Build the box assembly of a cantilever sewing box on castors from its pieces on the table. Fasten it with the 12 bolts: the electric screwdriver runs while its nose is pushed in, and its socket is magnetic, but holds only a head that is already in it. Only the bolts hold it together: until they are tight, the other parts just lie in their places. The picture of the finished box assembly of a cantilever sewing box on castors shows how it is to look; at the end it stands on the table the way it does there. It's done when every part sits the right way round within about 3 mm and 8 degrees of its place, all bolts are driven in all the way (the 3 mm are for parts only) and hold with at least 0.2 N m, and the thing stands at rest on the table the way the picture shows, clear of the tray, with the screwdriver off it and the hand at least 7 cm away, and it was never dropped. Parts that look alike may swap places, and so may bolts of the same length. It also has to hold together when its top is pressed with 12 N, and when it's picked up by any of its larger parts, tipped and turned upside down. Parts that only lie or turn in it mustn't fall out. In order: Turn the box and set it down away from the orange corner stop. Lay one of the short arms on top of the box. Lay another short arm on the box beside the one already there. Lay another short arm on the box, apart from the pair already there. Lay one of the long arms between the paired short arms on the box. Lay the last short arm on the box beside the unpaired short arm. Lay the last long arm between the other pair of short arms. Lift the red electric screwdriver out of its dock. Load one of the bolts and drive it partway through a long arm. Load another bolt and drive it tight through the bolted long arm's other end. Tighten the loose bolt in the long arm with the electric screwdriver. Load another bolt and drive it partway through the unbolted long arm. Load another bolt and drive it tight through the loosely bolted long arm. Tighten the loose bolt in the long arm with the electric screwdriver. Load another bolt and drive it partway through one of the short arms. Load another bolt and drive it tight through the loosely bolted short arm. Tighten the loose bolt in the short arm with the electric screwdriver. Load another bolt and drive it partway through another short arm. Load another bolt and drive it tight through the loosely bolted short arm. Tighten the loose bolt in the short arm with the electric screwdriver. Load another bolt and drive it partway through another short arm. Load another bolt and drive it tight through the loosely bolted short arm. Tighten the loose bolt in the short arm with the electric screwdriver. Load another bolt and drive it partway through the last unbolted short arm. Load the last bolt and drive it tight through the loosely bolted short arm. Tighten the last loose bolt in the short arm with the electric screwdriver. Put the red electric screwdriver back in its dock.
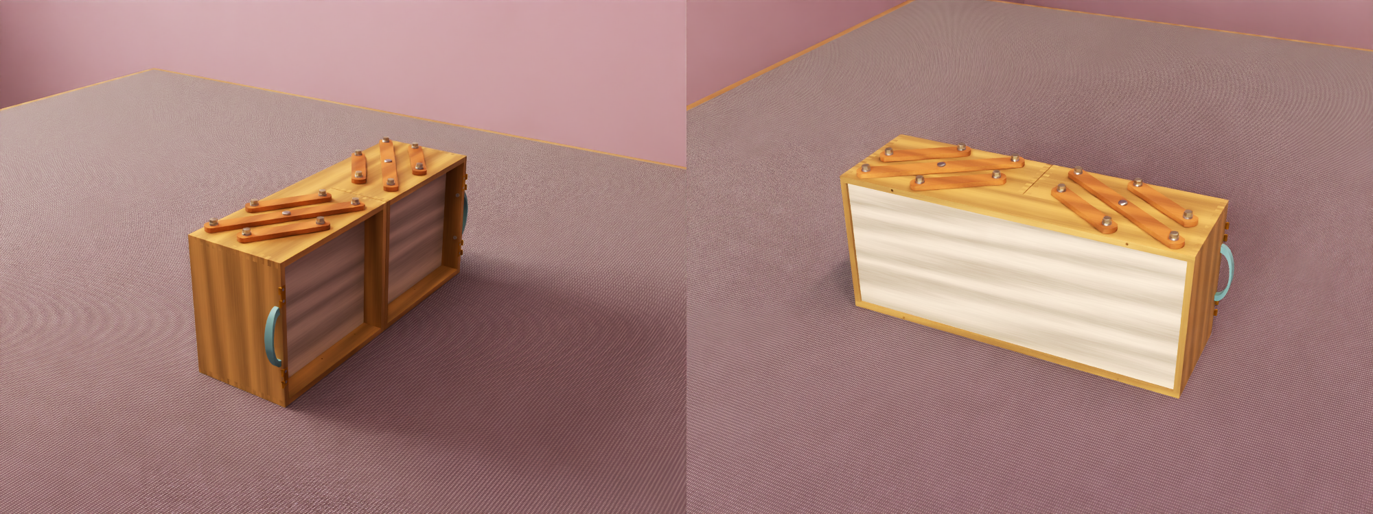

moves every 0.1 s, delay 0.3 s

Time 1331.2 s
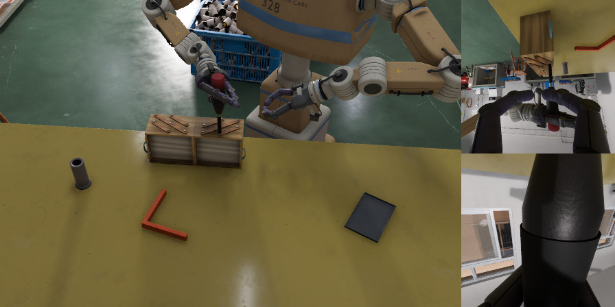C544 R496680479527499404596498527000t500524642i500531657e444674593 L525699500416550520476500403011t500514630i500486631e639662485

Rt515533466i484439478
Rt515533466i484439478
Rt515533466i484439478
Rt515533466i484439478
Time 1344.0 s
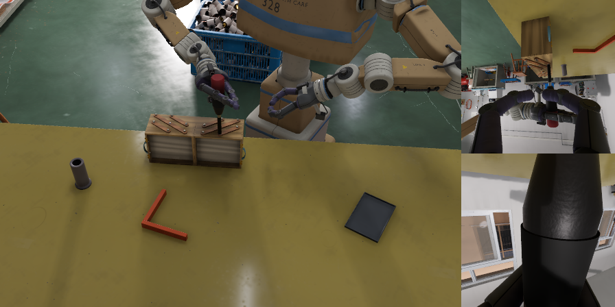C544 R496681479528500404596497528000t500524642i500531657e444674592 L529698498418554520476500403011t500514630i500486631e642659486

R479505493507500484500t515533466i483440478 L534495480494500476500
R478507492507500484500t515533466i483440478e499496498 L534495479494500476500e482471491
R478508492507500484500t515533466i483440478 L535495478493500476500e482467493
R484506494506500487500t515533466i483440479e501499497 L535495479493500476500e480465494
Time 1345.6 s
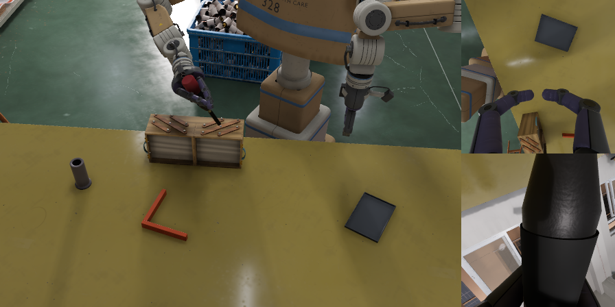C544 R481678472529507404587456523000t500524642i500531657e441669593 L577694472500600500476500403011t500514630i500486631e628615484

Rt515533466i483440479
Rt515533466i483440479
Rt515533466i483440479
Rt515533466i483440479
Rt515533466i483440479
Rt515533466i483440479
Rt515533466i483440479
Rt515533466i483440478
Rt515533466i483440478
Rt515533466i483440478
Rt515533466i483440479
Rt515533466i483440479
Rt515533466i483440479
Rt515533466i483440479
Rt515533466i483440479
Rt515533466i483440479
Rt515533466i483440479
Rt515533466i483440479
Rt515533466i483440479
Rt515533466i483440478
Rt515533466i483440478
Rt515533466i483440478
Rt515533466i483440479
Rt515533466i483440479
Rt515533466i483440479
Rt515533466i483440479
Rt515533466i483440479
Rt515533466i483440479
Rt515533466i483440479
Rt515533466i483440479
Rt515533466i483440478
Rt515533466i483440478
Rt515533466i483440478
Rt515533466i483440479
Rt515533466i483440479
Rt515533466i483440479
Rt515533466i483440479
Rt515533466i483440479
Rt515533466i483440479
Rt515533466i483440479
Rt515533466i483440479
Rt515533466i483440479
Rt515533466i483440478
Rt515533466i483440478
Rt515533466i483440478
Rt515533466i483440479
Rt515533466i483440479
Rt515533466i483440479
Rt515533466i483440479
Rt515533466i483440479
Rt515533466i483440479
Rt515533466i483440479
Rt515533466i483440479
Rt515533466i483440479
Rt515533466i483440478
Rt515533466i483440478
Rt515533466i483440478
Rt515533466i483440479
Rt515533466i483440479
Rt515533466i483440479
Rt515533466i483440479
Rt515533466i483440479
Rt515533466i483440479
Rt515533466i483440479
Rt515533466i483440479
Rt515533466i483440478
Rt515533466i483440478
Rt515533466i483440478
Rt515533466i483440479
Rt515533466i483440479
Rt515533466i483440479
Rt515533466i483440479
Rt515533466i483440479
Rt515533466i483440479
Rt515533466i483440479
Rt515533466i483440479
Rt515533466i483440479
Rt515533466i483440478
Rt515533466i483440478
Rt515533466i483440478
Rt515533466i483440479
Rt515533466i483440479
Rt515533466i483440479
Rt515533466i483440479
Rt515533466i483440479
Rt515533466i483440479
Rt515533466i483440479
Rt515533466i483440479
Rt515533466i483440479
Rt515533466i483440478
Rt515533466i483440478
Rt515533466i483440478
Rt515533466i483440479
Rt515533466i483440479
Rt515533466i483440479
Rt515533466i483440479
Rt515533466i483440479
Rt515533466i483440479
Rt515533466i483440479
Rt515533466i483440479
Rt515533466i483440479
Rt515533466i483440478
Rt515533466i483440478
Rt515533466i483440478
Rt515533466i483440479
Rt515533466i483440479
Rt515533466i483440479
Rt515533466i483440479
Rt515533466i483440479
Rt515533466i483440479
Rt515533466i483440479
Rt515533466i483440479
Rt515533466i483440479
Rt515533466i483440478
Rt515533466i483440478
Rt515533466i483440478
Rt515533466i483440479
Rt515533466i483440479
Rt515533466i483440479
Rt515533466i483440479
Rt515533466i483440479
Rt515533466i483440479
Rt515533466i483440479
Rt515533466i483440479
Rt515533466i483440479
Rt515533466i483440478
Rt515533466i483440478
Rt515533466i483440478
Rt515533466i483440479
Rt515533466i483440479
Rt515533466i483440479
Rt515533466i483440479
Rt515533466i483440479
Rt515533466i483440479
Rt515533466i483440479
Rt515533466i483440479
Rt515533466i483440479
Rt515533466i483440479
Rt515533466i483440478
Rt515533466i483440478
Rt515533466i483440478
Rt515533466i483440479
Rt515533466i483440479
Rt515533466i483440479
Rt515533466i483440479
Rt515533466i483440479
Rt515533466i483440479
Rt515533466i483440479
Rt515533466i483440479
Rt515533466i483440479
Rt515533466i483440478
Rt515533466i483440478
Rt515533466i483440478
Rt515533466i483440479
Rt515533466i483440479
Rt515533466i483440479
Rt515533466i483440479
Rt515533466i483440479
Rt515533466i483440479
Rt515533466i483440479
Rt515533466i483440479
Rt515533466i483440479
Rt515533466i483440478
Rt515533466i483440478
Rt515533466i483440478
Rt515533466i483440479
Rt515533466i483440479
Rt515533466i483440479
Rt515533466i483440479
Rt515533466i483440479
Rt515533466i483440479
Rt515533466i483440479
Rt515533466i483440479
Rt515533466i483440479
Rt515533466i483440479
Rt515533466i483440478
Rt515533466i483440478
Rt515533466i483440478
Rt515533466i483440479
Rt515533466i483440479
Rt515533466i483440479
Rt515533466i483440479
Rt515533466i483440479
Rt515533466i483440479
Rt515533466i483440479
Rt515533466i483440479
Rt515533466i483440479
Rt515533466i483440478
Rt515533466i483440478
Rt515533466i483440478
Rt515533466i483440479
Rt515533466i483440479
Rt515533466i483440479
Rt515533466i483440479
Rt515533466i483440479
Rt515533466i483440479
Rt515533466i483440479
Rt515533466i483440479
Rt515533466i483440479
Rt515533466i483440479
Rt515533466i483440478
Rt515533466i483440478
Rt515533466i483440478
Rt515533466i483440479
Rt515533466i483440479
Rt515533466i483440479
Rt515533466i483440479
Rt515533466i483440479
Rt515533466i483440479
Rt515533466i483440479
Rt515533466i483440479
Rt515533466i483440479
Rt515533466i483440478
Rt515533466i483440478
Rt515533466i483440478
Rt515533466i483440479
Rt515533466i483440479
Rt515533466i483440479
Rt515533466i483440479
Rt515533466i483440479
Rt515533466i483440479
Rt515533466i483440479
Rt515533466i483440479
Rt515533466i483440479
Rt515533466i483440479
Rt515533466i483440478
Rt515533466i483440478
Rt515533466i483440478
Rt515533466i483440479
Rt515533466i483440479
Rt515533466i483440479
Rt515533466i483440479
Rt515533466i483440479
Rt515533466i483440479
Rt515533466i483440479
Rt515533466i483440479
Rt515533466i483440479
Rt515533466i483440479
Rt515533466i483440478
Rt515533466i483440478
Rt515533466i483440478
Rt515533466i483440479
Rt515533466i483440479
Rt515533466i483440479
Rt515533466i483440479
Rt515533466i483440479
Rt515533466i483440479
Rt515533466i483440479
Rt515533466i483440479
Rt515533466i483440479
Rt515533466i483440478
Rt515533466i483440478
Rt515533466i483440478
Rt515533466i483440479
Rt515533466i483440479
Rt515533466i483440479
Rt515533466i483440479
Rt515533466i483440479
Rt515533466i483440479
Rt515533466i483440479
Rt515533466i483440479
Rt515533466i483440479
Rt515533466i483440479
Rt515533466i483440478
Rt515533466i483440478
Rt515533466i483440478
Rt515533466i483440479
Rt515533466i483440479
Rt515533466i483440479
Rt515533466i483440479
Rt515533466i483440479
Rt515533466i483440479
Rt515533466i483440479
Rt515533466i483440479
Rt515533466i483440479
Rt515533466i483440479
Rt515533466i483440478
Rt515533466i483440478
Rt515533466i483440478
Rt515533466i483440479
Rt515533466i483440479
Rt515533466i483440479
Rt515533466i483440479
Rt515533466i483440479
Rt515533466i483440479
Rt515533466i483440479
Rt515533466i483440479
Rt515533466i483440479
Rt515533466i483440479
Rt515533466i483440478
Rt515533466i483440478
Rt515533466i483440478
Rt515533466i483440479
Rt515533466i483440479
Rt515533466i483440479
Rt515533466i483440479
Rt515533466i483440479
Rt515533466i483440479
Rt515533466i483440479
Rt515533466i483440479
Rt515533466i483440479
Rt515533466i483440479
Rt515533466i483440479
Rt515533466i483440478
Rt515533466i483440478
Rt515533466i483440478
Rt515533466i483440479
Rt515533466i483440479
R500497502t515533466i483440479
R497493503500500501500t515533466i483440479
R492487505500500502500t515533466i483440479
R484480507499500504500t515533466i483440479
R475474510498500506500t515533466i483440479
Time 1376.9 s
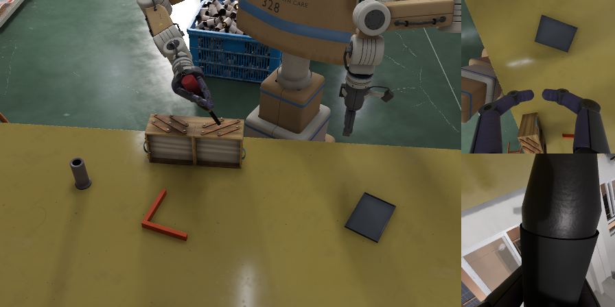C544 R481678472529506404587456523000t500524642i500531657e441669593 L577694472501600500476500403011t500514630i500486631e627615484

R468471514497499508500t515533466i483440479
R463472518497499510500t515533466i483440479
R460479520497500510500t515533466i483440479
R457486521497500510500t515533466i483440478e487484522
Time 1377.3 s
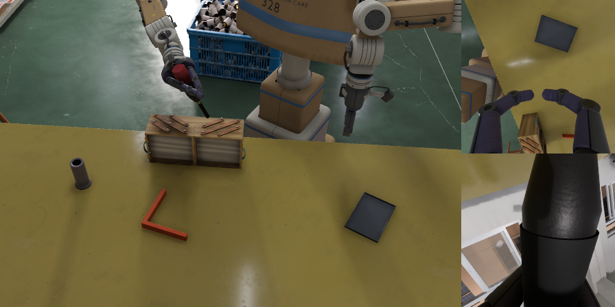C544 R473670475528505404589463524000t500524642i500531657e437664596 L577694472501600500476500403011t500514630i500486631e627615484

R457497520497500509500t515533466i483440478
R457507520497500510500t515533466i483440478
R460518519497500510500t515533466i483440479
R462525518497500510500t515533466i483440479
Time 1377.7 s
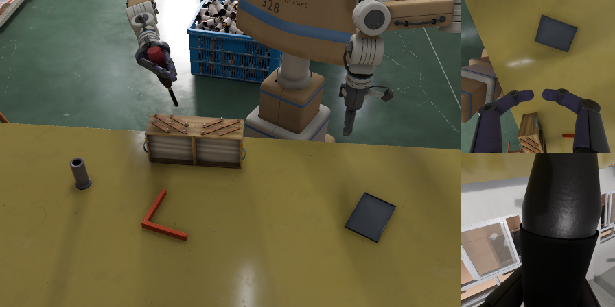C544 R456663482528504404594477526000t500524642i500531657e431657606 L577694473501600500476500403011t500514630i500486631e627615484

R468528515497500508500t515533466i483440479
R476525511497500507500t515533466i483440479
R485519507499500505500t515533466i483440479
R491511504500500504500t515533466i483440479
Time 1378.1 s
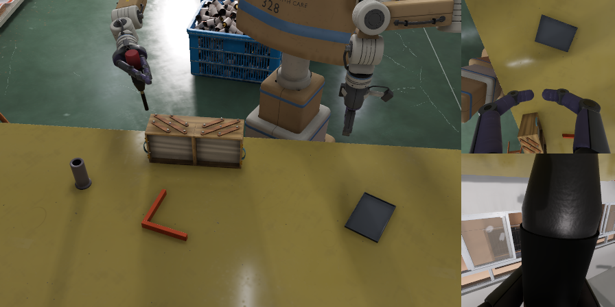C544 R439671489527502404596492527000t500524642i500531657e429659613 L577694473501600500476500403011t500514630i500486631e627616484

R497504502t515533466i483440479
Rt515533466i483440479
Rt515533466i483440479
Rt515533466i483440478
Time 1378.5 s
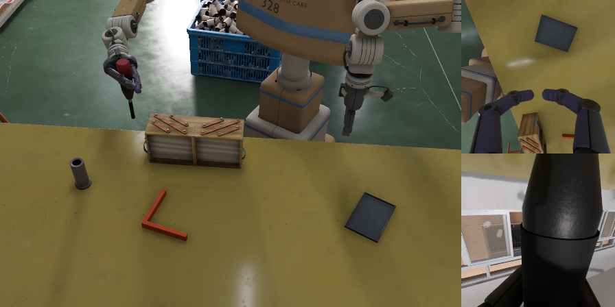C544 R432679492528502404596499528000t500524642i500531657e430663614 L577694473501600500476500403011t500514630i500486631e627616484

Rt515533466i483440478
Rt515533466i483440478
Rt515533466i483440479
Rt515533466i483440479
Rt515533466i483440479
Rt515533466i483440479 B500499501
Rt515533466i483440479 B501498502
Rt515533466i483440479 B502497502
Rt515533466i483440479 B502496503
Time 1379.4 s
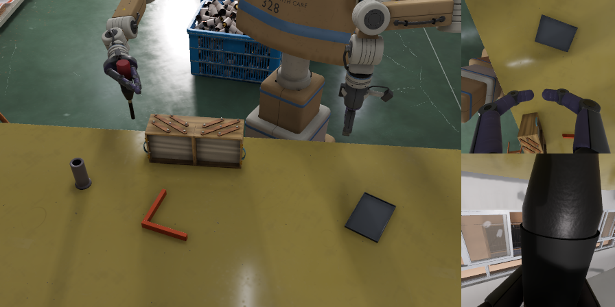C544 R432679492528502404596499527000t500524642i500531657e430663614 L577694473501600500476500403011t500514630i500486631e627616484

Rt515533466i483440479 B503494504
Rt515533466i483440479 B503493505
R500498502t515533466i483440478 B504493506
Rt515533466i483440478 B504492507
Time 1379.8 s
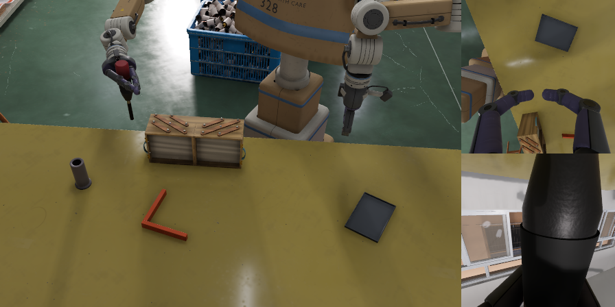C544 R432679491528502404596499528000t500524642i500531657e428663613 L576694473501600500477500403011t500514630i500486631e627616485

Rt515533466i483440478 B504491507
Rt515533466i483440479 B505491507
Rt515533466i483440479 B505491507
Rt515533466i482440479 B505490508
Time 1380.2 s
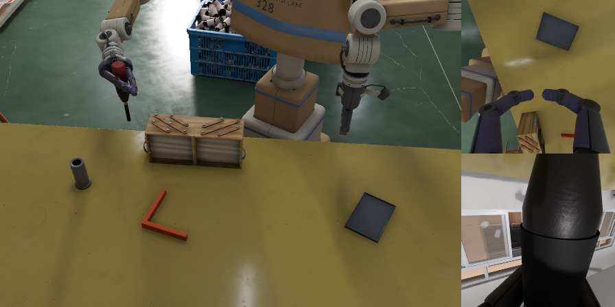C544 R430679489530502405595499530000t500524642i500531657e425663611 L575694474501600500479500402011t500514630i500486631e625616487

Rt515533466i482440479 B505490508
Rt515533466i482440479 B505490508
Rt515533466i482440479 B505491507
Rt515533466i482440479 B505491507
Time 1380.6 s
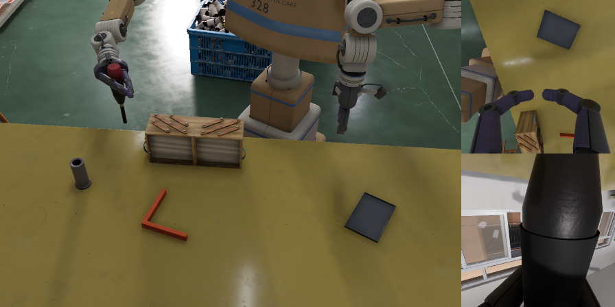C544 R428679487532502405595499532000t500524642i500531657e420663609 L573694475501600500481500402011t500514630i500486631e623616488

Rt515533466i482440479 B504491507
Rt515533466i482440479 B504492506
Rt515533466i482440478 B504493505
Rt515533466i482440478 B503494505
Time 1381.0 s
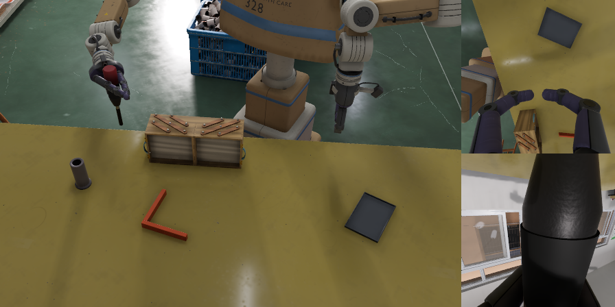C544 R426679485534502406594499534000t500524642i500531657e415663607 L571694475501600500483500402011t500514630i500486631e621616490

Rt515533466i482440478 L501499501 B502495504
Rt515533466i482440479 B502496503
Rt515533466i482440479 B502497502
Rt515533466i482440479
